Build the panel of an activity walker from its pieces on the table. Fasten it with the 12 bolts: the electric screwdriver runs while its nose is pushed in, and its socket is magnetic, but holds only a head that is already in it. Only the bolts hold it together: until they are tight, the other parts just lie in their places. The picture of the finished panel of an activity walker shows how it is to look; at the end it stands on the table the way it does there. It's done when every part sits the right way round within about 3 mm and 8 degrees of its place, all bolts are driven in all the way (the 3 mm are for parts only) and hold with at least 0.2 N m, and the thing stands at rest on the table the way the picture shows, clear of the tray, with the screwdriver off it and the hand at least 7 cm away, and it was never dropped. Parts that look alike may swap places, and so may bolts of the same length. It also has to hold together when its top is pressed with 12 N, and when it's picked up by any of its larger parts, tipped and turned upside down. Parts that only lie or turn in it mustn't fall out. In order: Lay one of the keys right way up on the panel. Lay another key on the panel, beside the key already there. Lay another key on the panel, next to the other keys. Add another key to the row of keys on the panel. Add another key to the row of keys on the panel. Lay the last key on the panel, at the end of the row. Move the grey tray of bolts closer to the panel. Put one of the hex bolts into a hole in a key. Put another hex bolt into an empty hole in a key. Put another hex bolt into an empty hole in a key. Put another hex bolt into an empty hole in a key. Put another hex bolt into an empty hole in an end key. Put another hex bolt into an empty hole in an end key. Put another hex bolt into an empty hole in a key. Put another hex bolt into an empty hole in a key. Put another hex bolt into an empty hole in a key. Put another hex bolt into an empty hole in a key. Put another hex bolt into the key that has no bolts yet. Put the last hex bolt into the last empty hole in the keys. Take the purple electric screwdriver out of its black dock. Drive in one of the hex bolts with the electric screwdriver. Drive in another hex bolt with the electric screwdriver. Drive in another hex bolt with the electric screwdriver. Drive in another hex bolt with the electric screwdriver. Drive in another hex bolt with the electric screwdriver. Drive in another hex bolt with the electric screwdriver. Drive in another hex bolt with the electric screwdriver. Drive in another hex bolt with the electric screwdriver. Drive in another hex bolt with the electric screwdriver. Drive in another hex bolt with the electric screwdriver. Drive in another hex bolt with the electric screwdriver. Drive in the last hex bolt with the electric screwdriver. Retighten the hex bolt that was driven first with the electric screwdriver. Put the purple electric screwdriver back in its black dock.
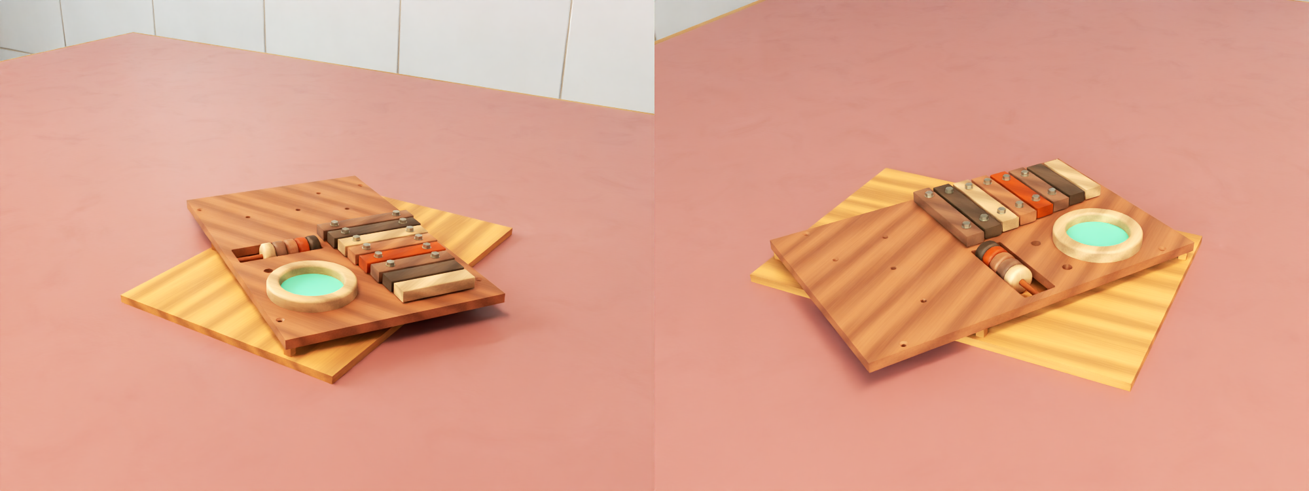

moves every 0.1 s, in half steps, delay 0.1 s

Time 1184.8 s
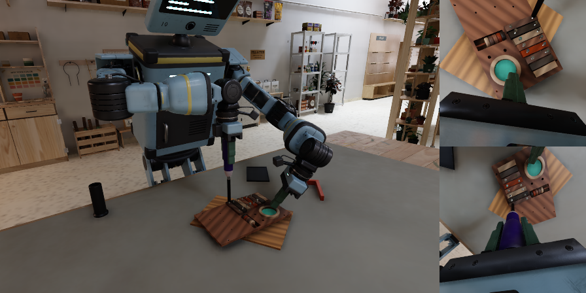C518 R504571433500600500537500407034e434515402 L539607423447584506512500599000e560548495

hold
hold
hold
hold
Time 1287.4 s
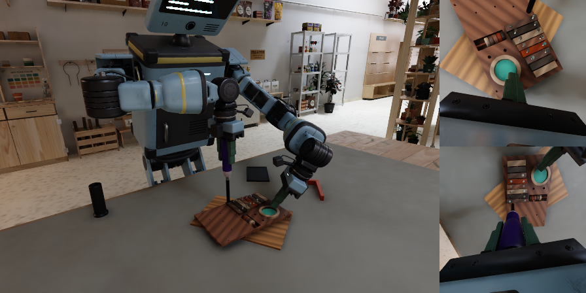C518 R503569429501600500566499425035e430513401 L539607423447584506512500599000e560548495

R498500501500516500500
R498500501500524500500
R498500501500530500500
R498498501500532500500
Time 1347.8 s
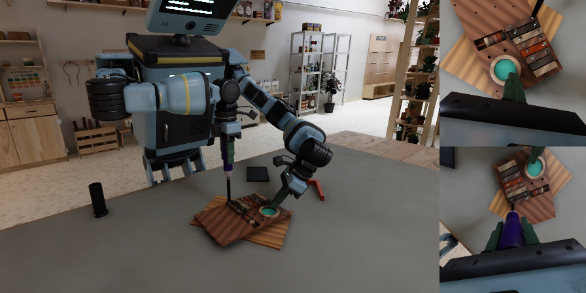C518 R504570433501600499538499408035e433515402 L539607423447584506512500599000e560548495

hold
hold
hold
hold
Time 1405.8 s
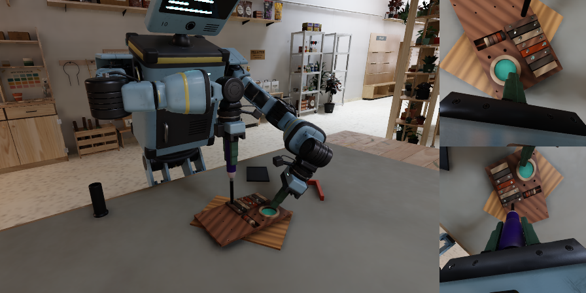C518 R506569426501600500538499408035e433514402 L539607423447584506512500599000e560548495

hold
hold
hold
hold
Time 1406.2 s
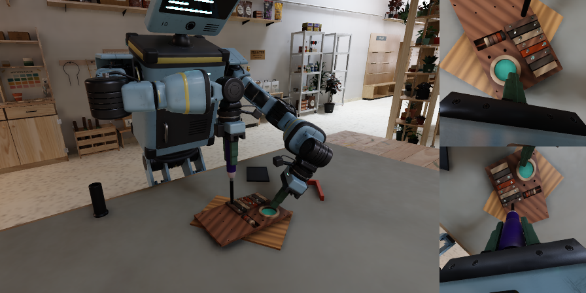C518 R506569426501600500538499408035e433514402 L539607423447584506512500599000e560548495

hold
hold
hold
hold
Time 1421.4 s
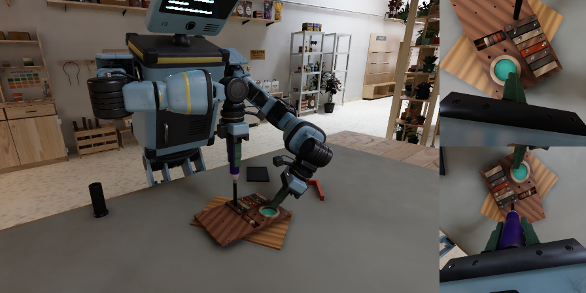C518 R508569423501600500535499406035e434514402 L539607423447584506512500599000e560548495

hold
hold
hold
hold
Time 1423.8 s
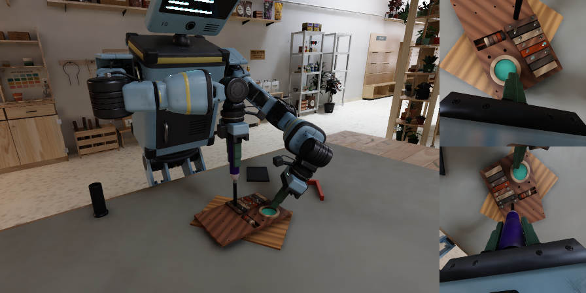C518 R508569423501600500535499406035e434514402 L539607423447584506512500599000e560548495

hold
hold
R503500498
R505502496
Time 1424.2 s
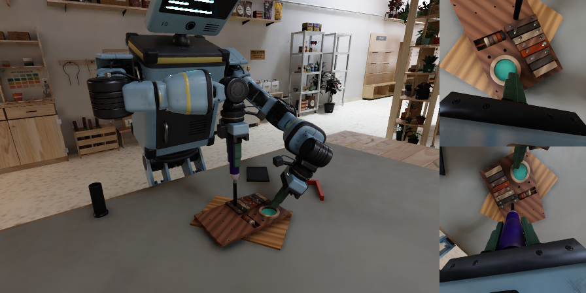C518 R508569423501600500535499406035e434514402 L539607423447584506512500599000e560548495

R508504494
R511508489
R513508490
R509506493
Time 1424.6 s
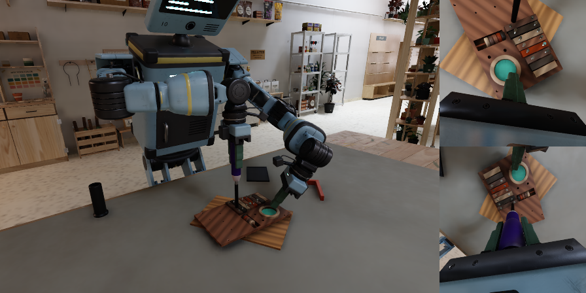C518 R510570421501600500535499406035e435515403 L539607423447584506512500599000e560548495

R505504496
R503504498
R502504499
hold
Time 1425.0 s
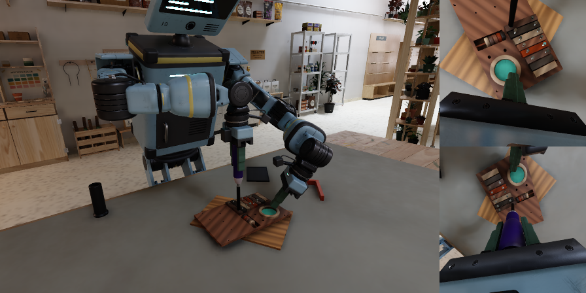C518 R511571420501600500535499406035e436515403 L539607423447584506512500599000e560548495

R502502499
hold
hold
hold
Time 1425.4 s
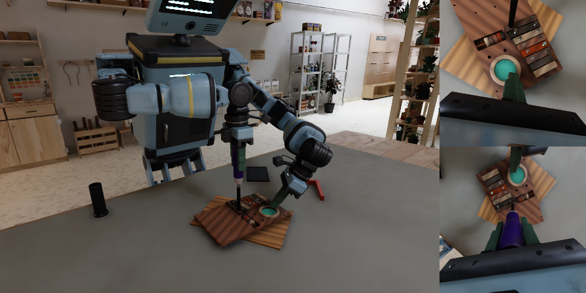C518 R511571421501600500535499406034e436515403 L539607423447584506512500599000e560548495

hold
hold
hold
hold
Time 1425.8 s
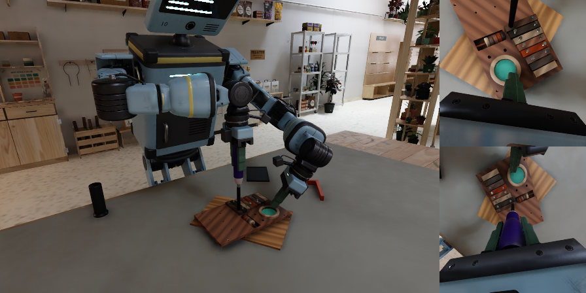C518 R511571421502600500535499406034e435515403 L539607423447584506512500599000e560548495

hold
hold
hold
R500504497
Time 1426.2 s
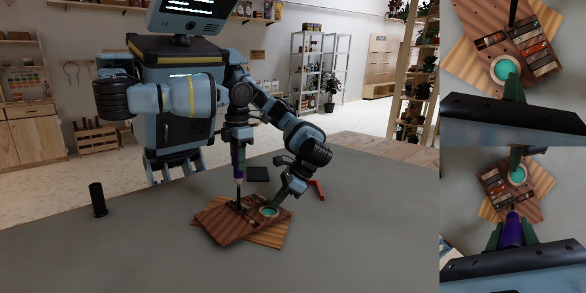C518 R511571421501600499535499406034e436515403 L539607423447584506512500599000e560548495

hold
hold
hold
R502502499
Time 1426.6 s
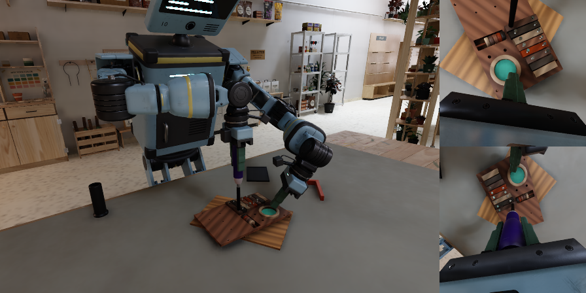C518 R511571420502600500535500406033e435515403 L539607423447584506512500599000e560548495

R503504498
R503502498
R500502497
hold
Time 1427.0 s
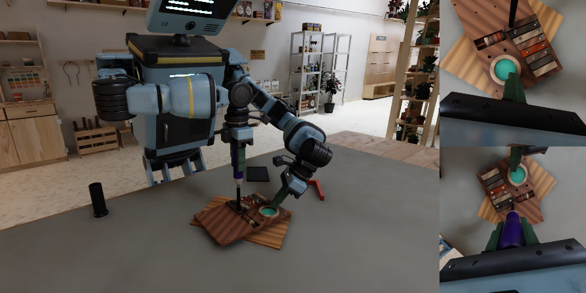C518 R511572421502600500535500406034e435515403 L539607423447584506512500599000e560548495

hold
hold
hold
hold
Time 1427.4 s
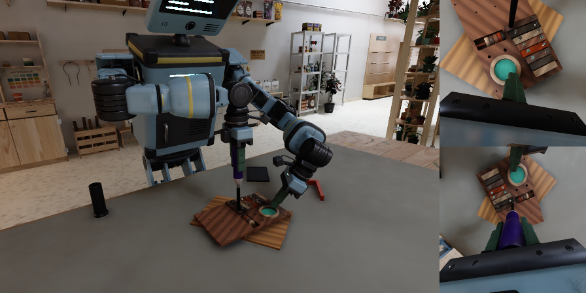C518 R511572421501600500535499406034e435515403 L539607423447584506512500599000e560548495

hold
hold
hold
hold
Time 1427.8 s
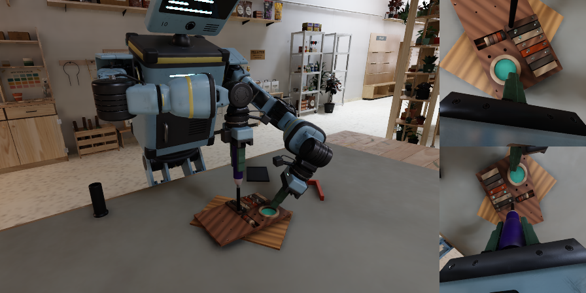C518 R511572421501600499535499406034e436515403 L539607423447585506512500599000e560548495

hold
hold
hold
hold
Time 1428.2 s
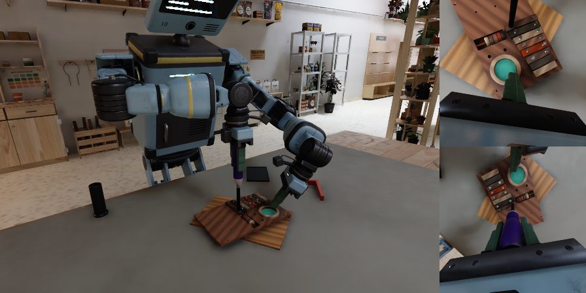C518 R511571420501600500535500406034e435515403 L539607423447584506512500599000e560548495

hold
hold
hold
hold
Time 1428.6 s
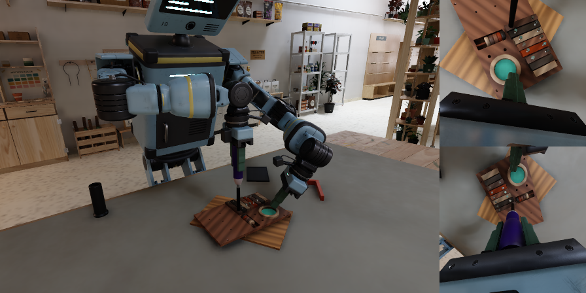C518 R511571421501600500535500406034e436515403 L539607423447584506512500599000e560548495

hold
hold
hold
hold
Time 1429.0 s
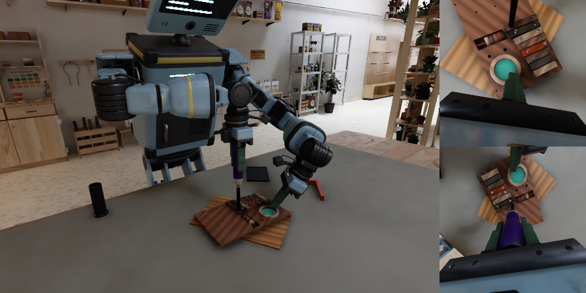C518 R511571421501600500535500406034e435515403 L539607423447584506512500599000e560548495

hold
hold
hold
hold
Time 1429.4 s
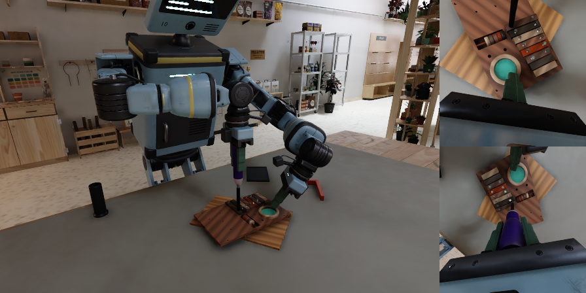C518 R511571421500600500535500406034e436515403 L539607423447585506512500599000e560548496

hold
R503504498
R503502498
R500504497
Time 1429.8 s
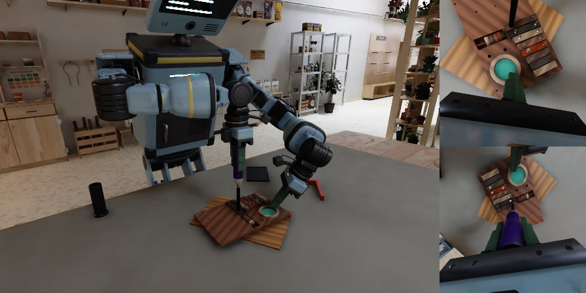C518 R511571421501600500535500406034e435515403 L539607423447585506512500599000e560548495

R500502497
R500504497
R503502498
hold
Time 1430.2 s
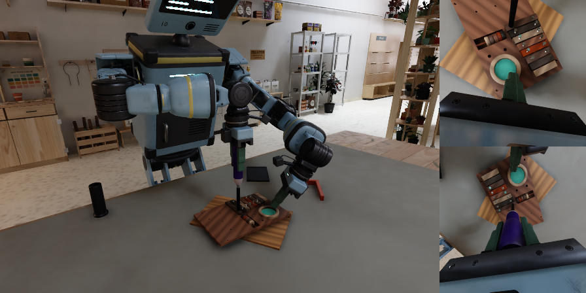C518 R511571421501600500535500406034e435515403 L539607423447585506512500599000e560548495

R502502496
hold
hold
hold
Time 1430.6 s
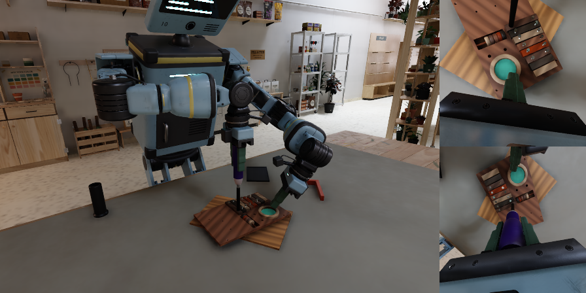C518 R511571421500600500535500406034e436515403 L539607423447585506512500599000e560548496

hold
hold
hold
R500502497
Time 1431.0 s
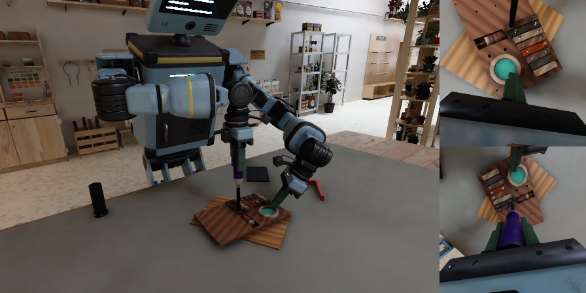C518 R511571421501600500535500406034e435515403 L539607423447585506512500599000e560548496

hold
hold
hold
hold
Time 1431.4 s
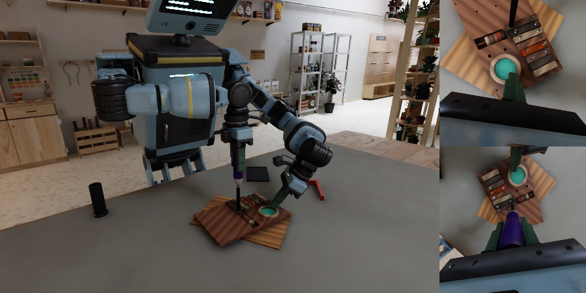C518 R511571421501600500535500406034e435515403 L539607423447585506512500599000e560548496

hold
hold
hold
hold
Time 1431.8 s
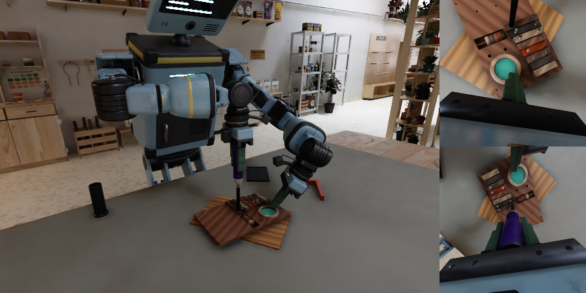C518 R511571421501600500535500406034e435515403 L539607423447585506512500599000e560548496

hold
R502502496
R502504496
R502502496
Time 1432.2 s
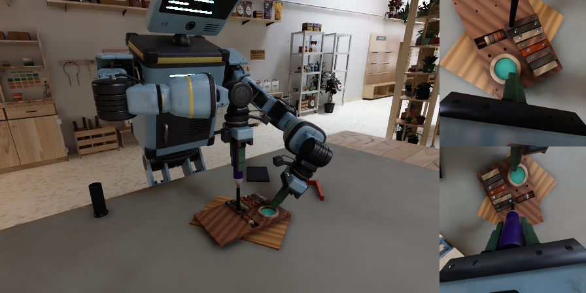C518 R511571421501600500535500406034e435515403 L539607423447585506512500599000e560548496

hold
hold
hold
hold
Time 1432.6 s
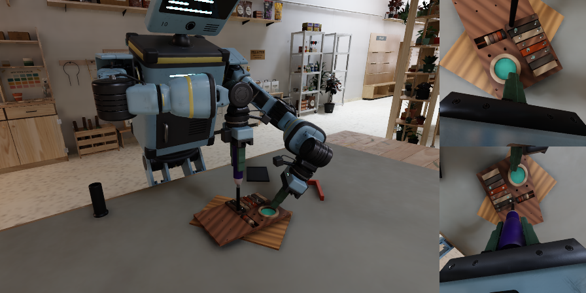C518 R511571421500600500535500406034e436515403 L539607423447585506512500599000e560548496

hold
hold
hold
hold
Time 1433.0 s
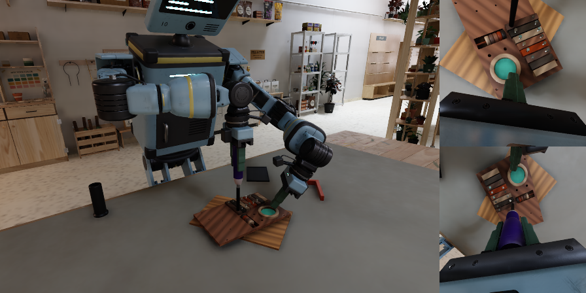C518 R511571421500600501535500406034e436515403 L539607423447585506512500599000e560548495

hold
hold
hold
hold
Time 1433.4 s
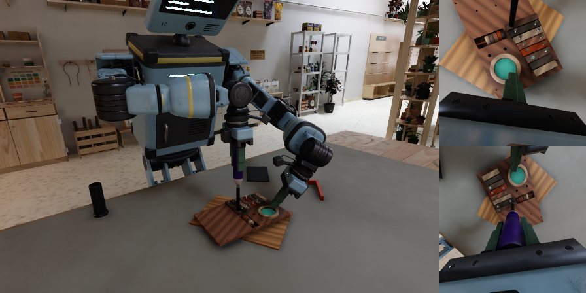C518 R511571421501600501535500406034e436515403 L539607423447585506512500599000e560548496

hold
hold
hold
hold
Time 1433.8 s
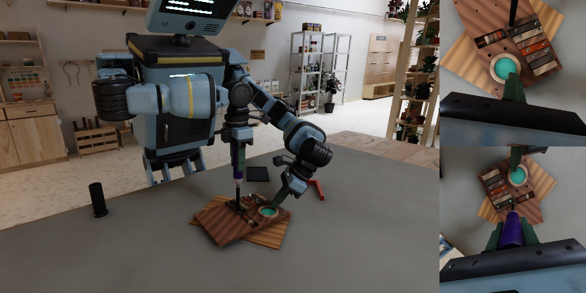C518 R511571421501600501535500406034e436515403 L539607423447585506512500599000e560548496

hold
hold
hold
hold
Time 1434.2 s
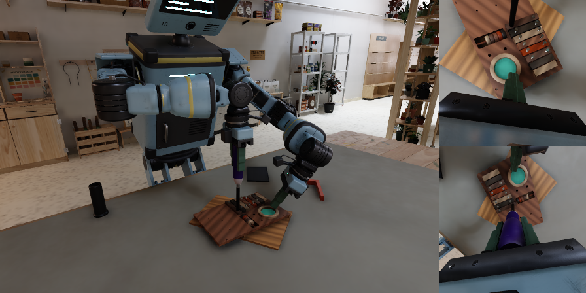C518 R511571421501600501535501406034e435515403 L539607423447585506512500599000e560548496

hold
hold
hold
hold
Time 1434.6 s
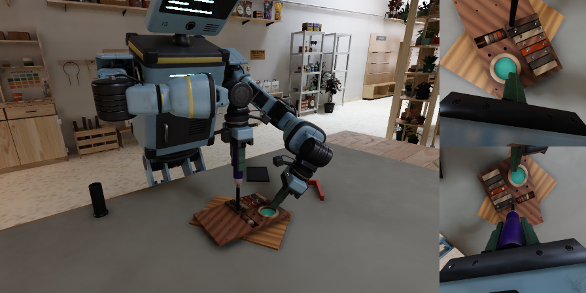C518 R511571421501600501535500406034e435515403 L539607423447585506512500599000e560548496

hold
R502504496
R502502496
hold
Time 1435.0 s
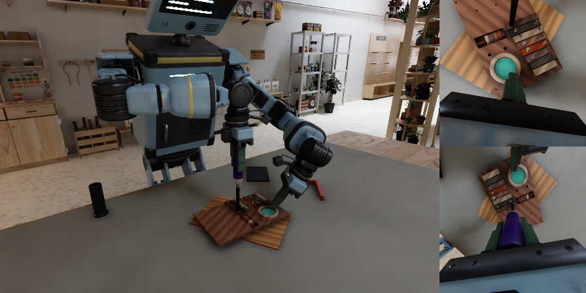C518 R511572421501600500535500406034e436515403 L539607423447585506512500599000e560548496

hold
hold
hold
hold
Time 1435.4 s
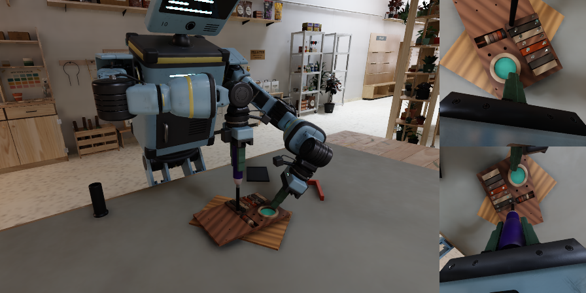C518 R511571421501600500535500406034e436515403 L539607423447585506512500599000e560548496

R502504496
R503502498
hold
R500502497499496498500
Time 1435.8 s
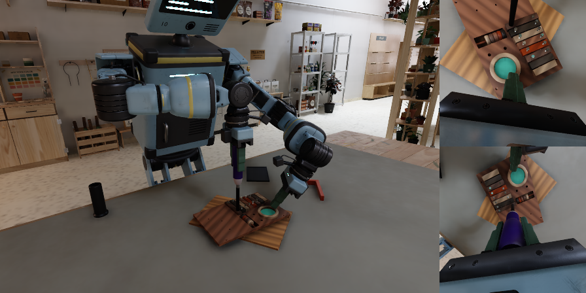C518 R511571421500600500535500406034e436515403 L539607423447585506512500599000e560548496

R499500498499482498500
R497500500497482500500
R499502498497504500500
R502502499498524501500e502494499
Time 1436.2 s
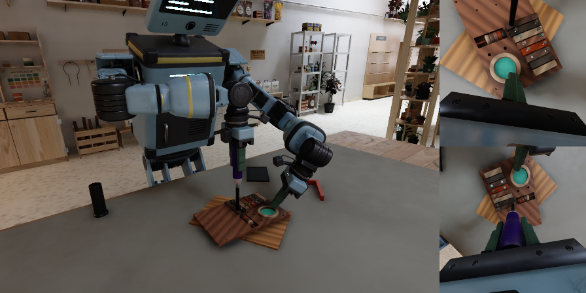C518 R510571421501600500543500409034e435515403 L539607423447585506512500599000e560548496

R503502500498530501500
R502502499498526501500
R502502499500514497500
hold
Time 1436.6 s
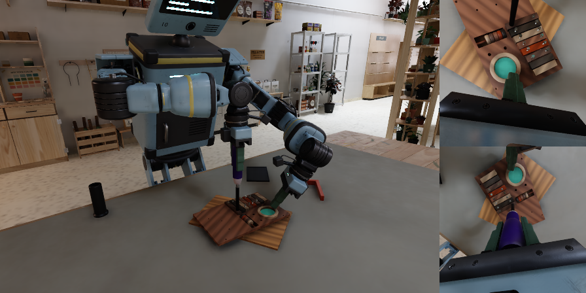C518 R511571421500600499525499403034e436514403 L539607423447585506512500599000e560548496

R502502499500502500500
R502504499
R502502499
hold
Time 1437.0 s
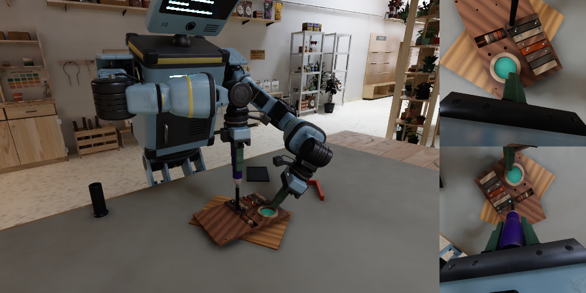C518 R511571421501600500523500403034e435515402 L539607423447585506512500599000e560548496

hold
hold
hold
hold
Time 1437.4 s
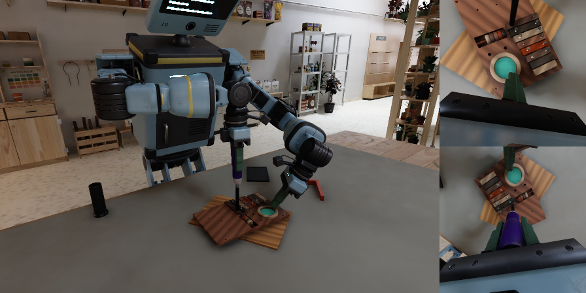C518 R510571421501600500523500403034e435515402 L539607423447585506512500599000e560548496

hold
hold
hold
hold
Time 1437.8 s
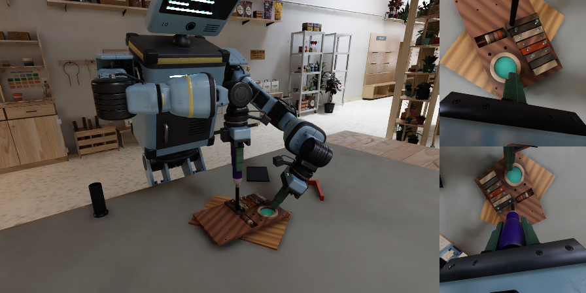C518 R510571421501600500523500403034e435515402 L539607423447585506512500599000e560548496

hold
hold
hold
hold
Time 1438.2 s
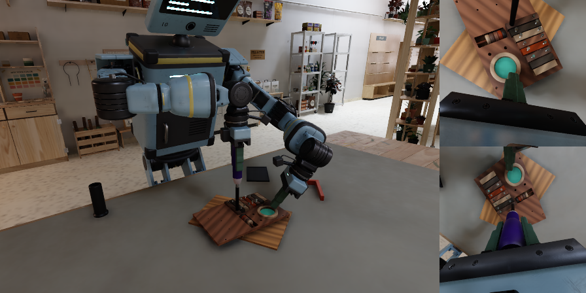C518 R511571421501600500523500403034e435515402 L539607423447585506512500599000e560548496

hold
hold
hold
hold
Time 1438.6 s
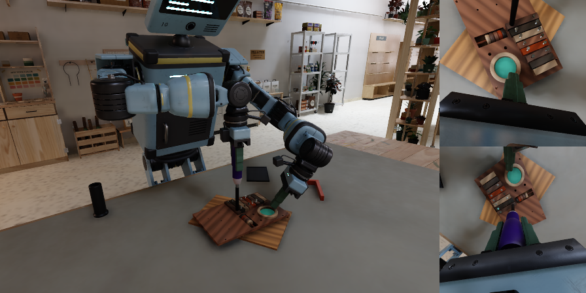C518 R510571421501600500523500403034e435515402 L539607423447585506512500599000e560548496

hold
hold
hold
hold
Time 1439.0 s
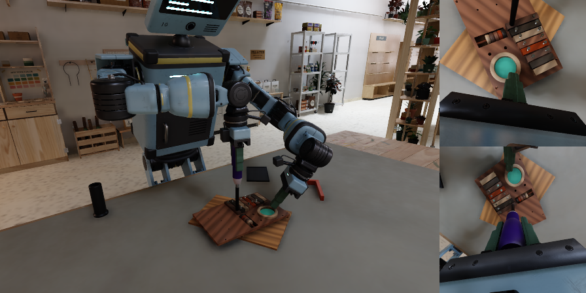C518 R511571421501600500523500403034e435515402 L539607423447585506512500599000e560548496

hold
hold
hold
hold
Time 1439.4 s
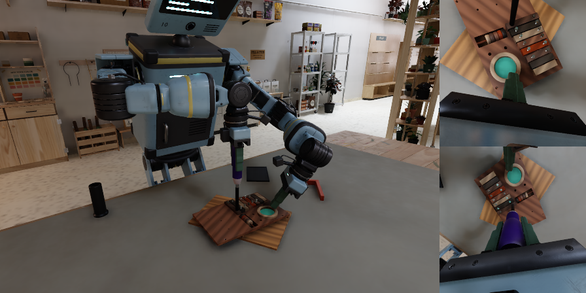C518 R510571421501600500523500403034e435515402 L539607423447584506512500599000e560548496

hold
hold
hold
hold
